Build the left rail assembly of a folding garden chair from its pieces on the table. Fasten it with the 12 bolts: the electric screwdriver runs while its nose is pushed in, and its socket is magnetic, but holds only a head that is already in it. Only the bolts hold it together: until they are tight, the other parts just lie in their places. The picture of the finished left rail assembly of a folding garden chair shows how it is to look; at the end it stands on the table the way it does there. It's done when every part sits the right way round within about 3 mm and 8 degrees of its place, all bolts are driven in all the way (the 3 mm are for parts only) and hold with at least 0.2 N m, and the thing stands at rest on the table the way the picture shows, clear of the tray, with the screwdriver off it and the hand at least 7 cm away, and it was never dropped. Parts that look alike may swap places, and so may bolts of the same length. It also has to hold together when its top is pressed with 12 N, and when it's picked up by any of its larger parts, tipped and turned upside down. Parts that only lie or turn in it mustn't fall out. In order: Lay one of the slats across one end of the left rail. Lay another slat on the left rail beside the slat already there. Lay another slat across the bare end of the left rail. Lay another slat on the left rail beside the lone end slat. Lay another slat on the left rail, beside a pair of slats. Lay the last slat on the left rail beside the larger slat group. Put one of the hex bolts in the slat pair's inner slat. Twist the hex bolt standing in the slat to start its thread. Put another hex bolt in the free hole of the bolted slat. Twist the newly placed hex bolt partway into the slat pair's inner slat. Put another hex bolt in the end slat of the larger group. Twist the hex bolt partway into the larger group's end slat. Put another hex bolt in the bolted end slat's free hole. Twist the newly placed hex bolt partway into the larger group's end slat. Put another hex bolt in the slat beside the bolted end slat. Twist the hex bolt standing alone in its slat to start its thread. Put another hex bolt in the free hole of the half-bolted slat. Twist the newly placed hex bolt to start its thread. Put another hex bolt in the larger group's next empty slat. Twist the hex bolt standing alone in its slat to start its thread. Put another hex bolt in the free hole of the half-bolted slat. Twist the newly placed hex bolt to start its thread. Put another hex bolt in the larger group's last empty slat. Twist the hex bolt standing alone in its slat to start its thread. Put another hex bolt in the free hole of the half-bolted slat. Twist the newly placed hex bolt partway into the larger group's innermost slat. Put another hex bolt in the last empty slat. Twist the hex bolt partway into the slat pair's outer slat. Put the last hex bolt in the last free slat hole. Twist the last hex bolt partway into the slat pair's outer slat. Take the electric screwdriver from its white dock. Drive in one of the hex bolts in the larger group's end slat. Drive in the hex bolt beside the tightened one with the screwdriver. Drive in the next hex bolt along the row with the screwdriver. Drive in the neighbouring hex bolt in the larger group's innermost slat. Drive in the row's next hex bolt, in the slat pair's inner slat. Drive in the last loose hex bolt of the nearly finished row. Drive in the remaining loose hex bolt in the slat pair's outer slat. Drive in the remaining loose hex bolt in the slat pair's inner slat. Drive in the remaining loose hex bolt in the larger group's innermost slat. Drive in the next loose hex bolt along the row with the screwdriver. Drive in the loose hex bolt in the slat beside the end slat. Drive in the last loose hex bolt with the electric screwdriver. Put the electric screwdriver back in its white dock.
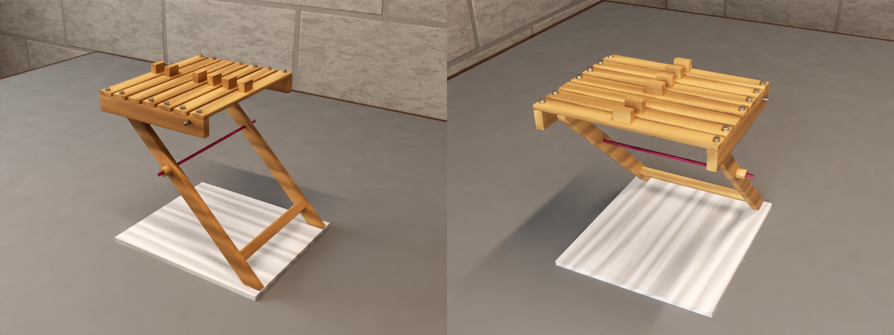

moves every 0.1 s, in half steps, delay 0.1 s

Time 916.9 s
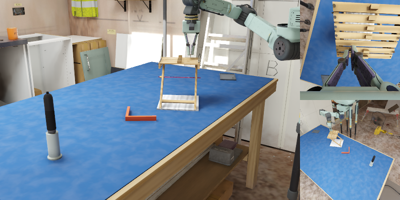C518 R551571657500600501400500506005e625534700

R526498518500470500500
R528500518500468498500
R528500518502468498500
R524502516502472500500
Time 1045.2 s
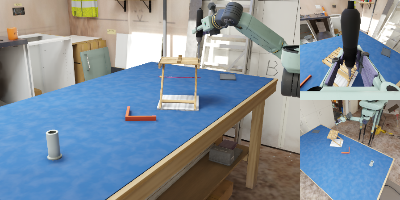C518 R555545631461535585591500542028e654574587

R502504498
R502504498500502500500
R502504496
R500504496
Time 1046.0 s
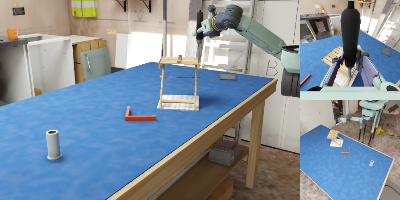C518 R555547630462535585591500541028e654575586

R500506500
R500508500
R500510500
R500508500
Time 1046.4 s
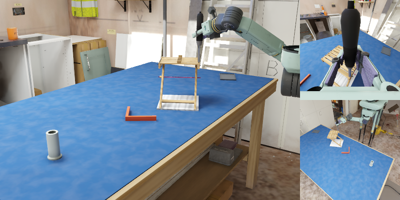C518 R556549630462535586591500541028e654577586

R500510500
hold
hold
R500508502
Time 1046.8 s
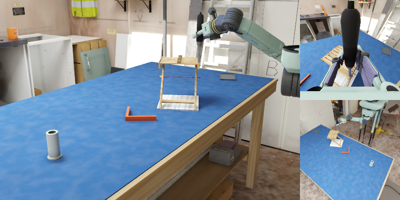C518 R556549630462534586591500541028e655577586

R500508500
hold
R498508500
R498508502
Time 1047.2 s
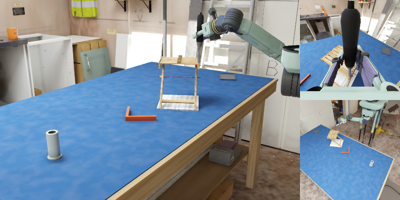C518 R556550630461534586591500541028e655578586

hold
R500508502
hold
R500510500
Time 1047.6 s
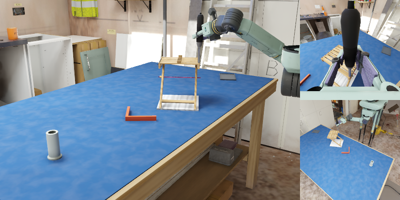C518 R556550630461534586591500541028e655578586

hold
hold
R498508502
hold
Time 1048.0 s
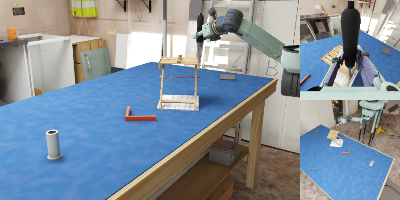C518 R556550630461534586591500541028e655578586

hold
R498510500
hold
hold
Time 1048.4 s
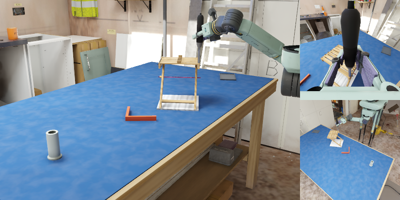C518 R556550629462534586591500541028e655578586

hold
hold
hold
R500510502
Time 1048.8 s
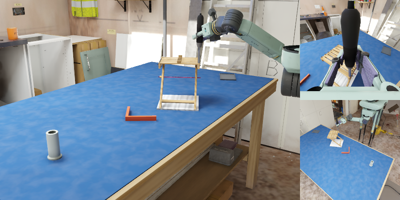C518 R556550629462534586591500541028e655578586

hold
hold
hold
hold
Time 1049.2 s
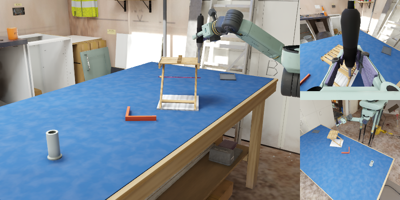C518 R556551630461534586591500541028e655579585

hold
hold
R498510500
hold
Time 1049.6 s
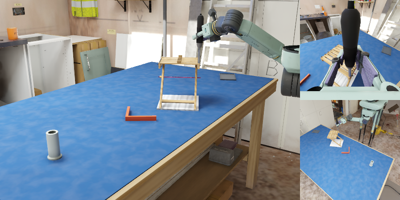C518 R556551630461534586591500541028e655579585

hold
hold
hold
hold
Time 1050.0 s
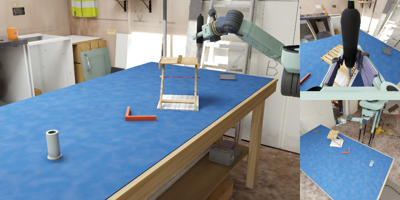C518 R556551630461534586591500541028e655579585

hold
hold
R498510502
hold
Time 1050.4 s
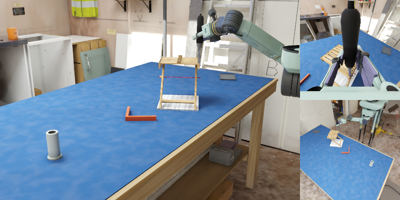C518 R556551630461534586591500541028e655579585

hold
hold
Re432592508
hold
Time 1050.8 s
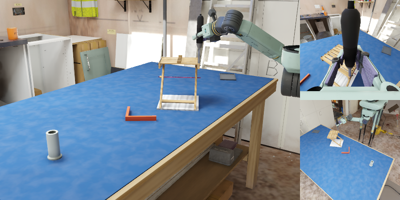C518 R556551630461534586591500541028e655579585

hold
hold
hold
hold
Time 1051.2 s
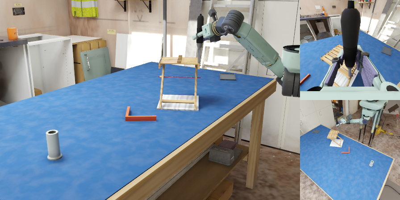C518 R556551630461534586591500541028e647590586

hold
hold
hold
hold
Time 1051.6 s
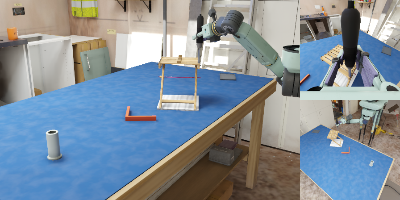C518 R556551630461534586591500541028e646590587

hold
hold
hold
hold
hold
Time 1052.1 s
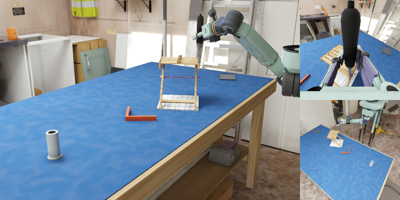C518 R556551630461534586591500541028e646590587

hold
hold
hold
hold
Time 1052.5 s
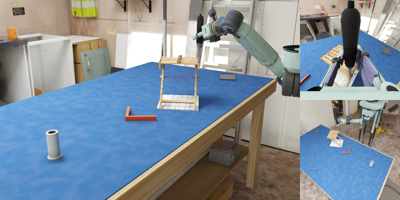C518 R556551630461534586591500541028e646590587

hold
hold
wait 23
R496504500498500496500
R492498502498500492500
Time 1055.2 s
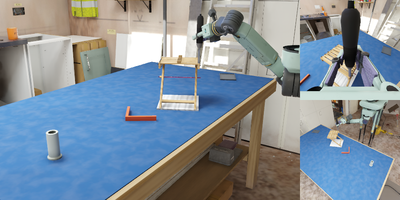C518 R556551630461534586591500541028e646590587

R486498502496500486500
R480502504496500480500
R474506504496500476500
R472506504496500474500
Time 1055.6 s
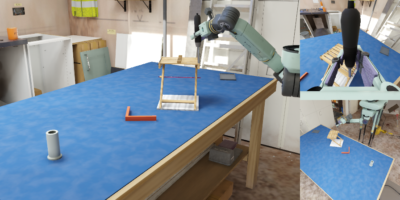C518 R552550630466540585591491541028e642582590

R470506504494500472500
R470506504494500470500
R472506502496500474500
R476504502496498478500
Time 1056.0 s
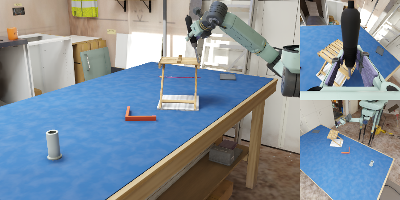C518 R546552631475549584587474541028e634572592

R484500500498498486500
hold
R500492500500500498500
R502488500
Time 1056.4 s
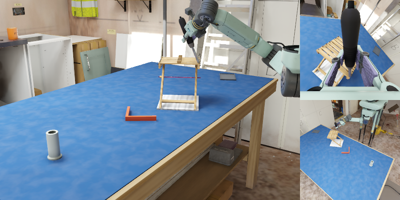C518 R543552632479552583585467542028e632569593

R506484502500500504500
R514480504502500514500
R524480508504500524500
R534480512506498530500
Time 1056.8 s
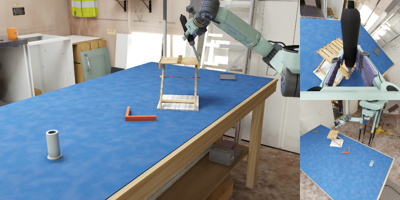C518 R545549632477551583586470542028e633568593

R536482514506498534500
R540480514504498536500
R536484512504500532500
R526488508504500522500
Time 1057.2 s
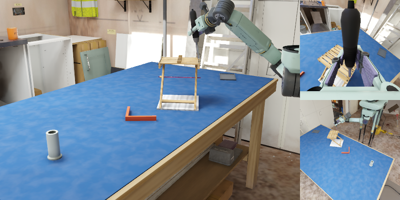C518 R553545635464540584590493542028e644582589

R516492504504500514500
R508494502
hold
hold
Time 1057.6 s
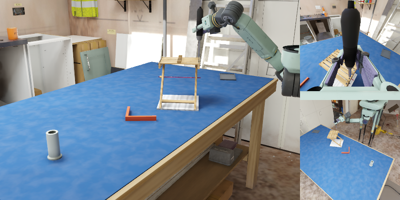C518 R556543636460534585591500542028e646585588

hold
Re516480498
hold
hold
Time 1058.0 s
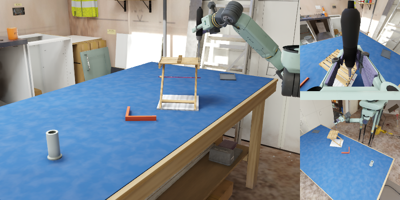C518 R556544636461534585591499542028e647584588

hold
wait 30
R500504498
R500510498498500500500
R500514498
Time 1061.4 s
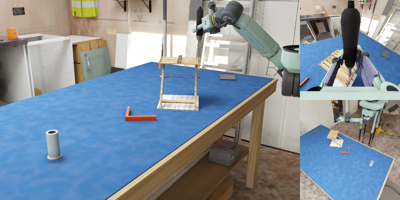C518 R556544636461535585591499542028e648583588

R500514498
R500510498
R502508498
R502508498
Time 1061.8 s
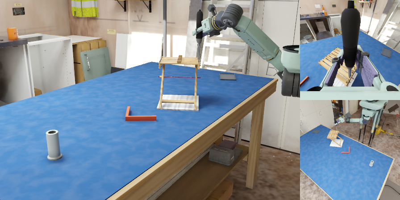C518 R556547636461535585591500542028e648585587

R500508500
R500508500
R500508500
R500510500
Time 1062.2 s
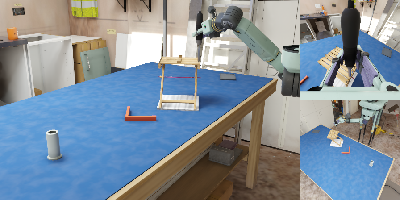C518 R556549636461535585591500542028e649586587

R500512500498500498500
hold
hold
hold
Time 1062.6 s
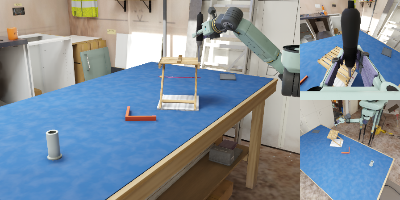C518 R556550635461535585591500542028e649587586

R500506500
R500508500
hold
hold
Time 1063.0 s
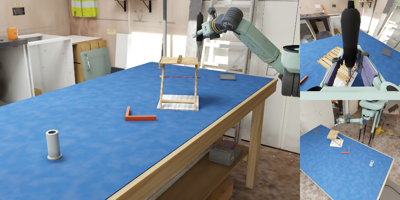C518 R556550635460535585591500542028e649587586

hold
R498508502
hold
R500508500
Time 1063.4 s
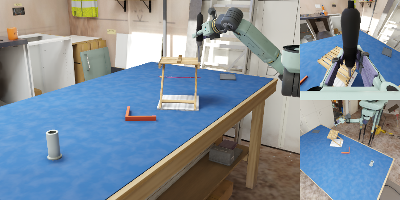C518 R556550635461535585591500542028e649587586

R500508500
hold
hold
hold
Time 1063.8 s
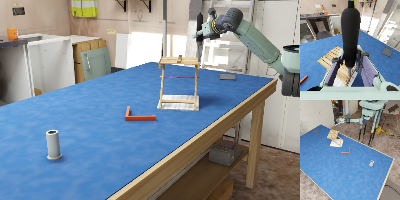C518 R556550635460535585591500542028e649588586

R498508500
hold
hold
R500508502
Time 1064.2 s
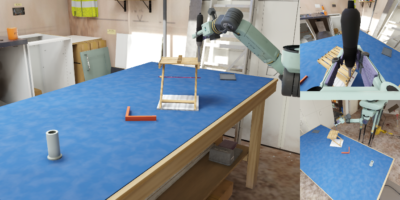C518 R556550635461535585591500542028e649588586

hold
R500510502
hold
hold
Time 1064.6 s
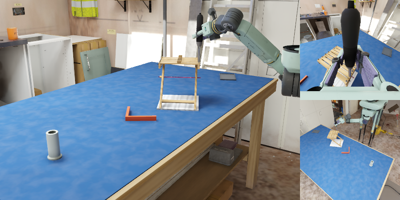C518 R556551635460535585591500542028e649588586

hold
hold
hold
hold
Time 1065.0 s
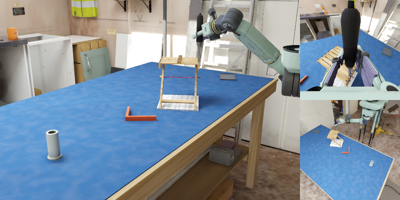C518 R556551635460535585591500542028e649588586

hold
R498510500
hold
hold
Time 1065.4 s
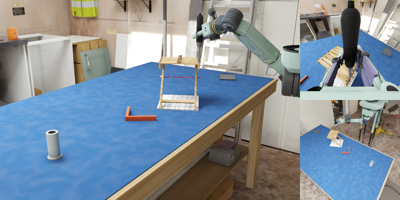C518 R556551635460535585591500542028e649588586

R500508502
hold
hold
R500510502
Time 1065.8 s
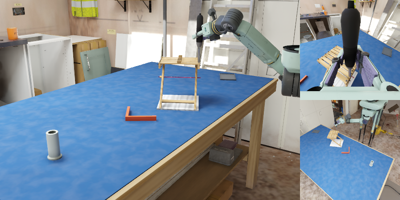C518 R556551635460535585590500543028e649588586

hold
hold
hold
hold
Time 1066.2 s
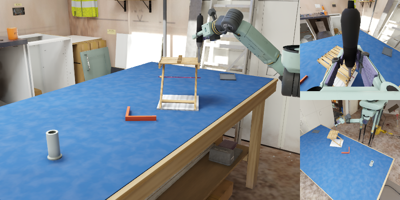C518 R556551635460535585591500542028e649588586

hold
Re452550502
hold
hold
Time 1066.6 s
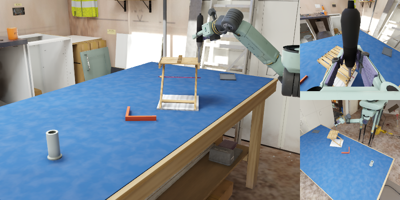C518 R556551635460535585591500542028e646592586

hold
hold
hold
R498506502
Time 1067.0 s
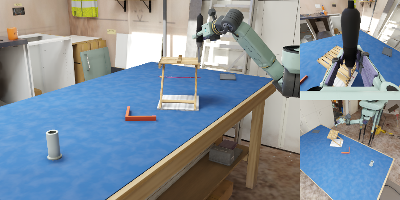C518 R556551635460535585591500542028e643595586

R494500502498500494500
R490496502498500490500
R484502502496502484500
R478504504496502478500
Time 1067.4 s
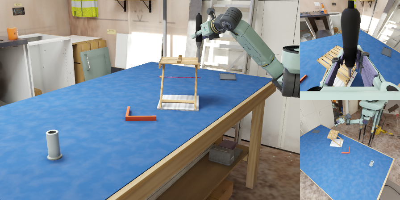C518 R555550636462538585591496542028e641590588

R472506504496500474500
R470506504496500472500
R470506502496498472500
R470506502496498472500
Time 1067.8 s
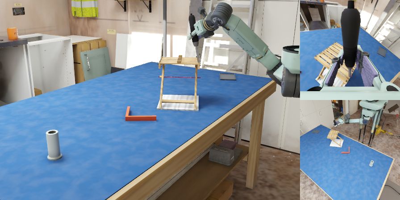C518 R549551637471546584589480542028e635580592

R474504502496500476500
R480502502498500482500
R490498500498500490500
R496494500
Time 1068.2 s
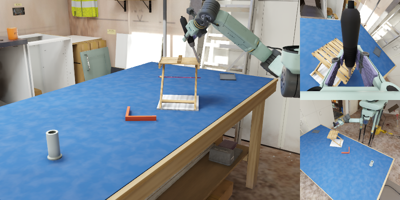C518 R545552637478552582585468543028e631574593

R500488500
R502486500502500502500
R510482502502500510500
R520480506502500518500
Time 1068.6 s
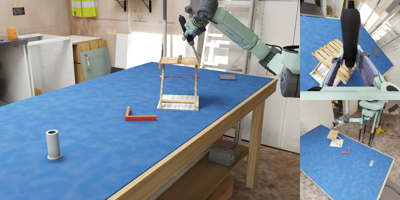C518 R544550637479552582584468543028e630572593

R530480510504500526500
R536480514506500532500
R538482514506500534500
R538482514506500534500
